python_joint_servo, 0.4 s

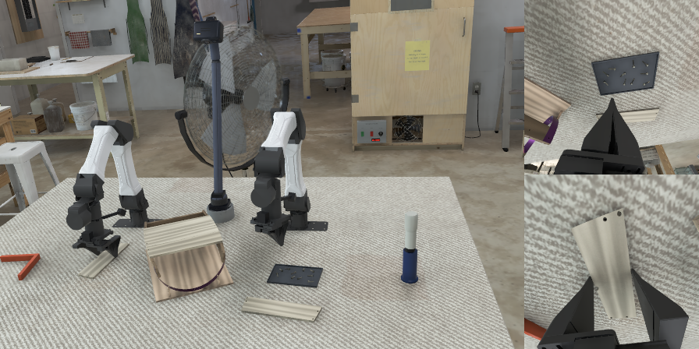R joints -3 3 125 47 91 4, 301 -312 15, 8 -1 -100, 12 99 0, 64. L joints 5 6 101 63 91 -21, 359 290 105, 17 0 -99, 43 90 7, 0. Camera 1657 535 852, -91 -20 -37, -18 98 -8
right.servo_j([-0.053, 0.059, 2.186, 0.812, 1.581, 0.066])
right.gripper.move(0.064)
left.servo_j([0.094, 0.099, 1.770, 1.102, 1.583, -0.363])
left.gripper.move(0.000)

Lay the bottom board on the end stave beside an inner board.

right.servo_j([-0.056, 0.060, 2.185, 0.814, 1.579, 0.063])
right.gripper.move(0.057)
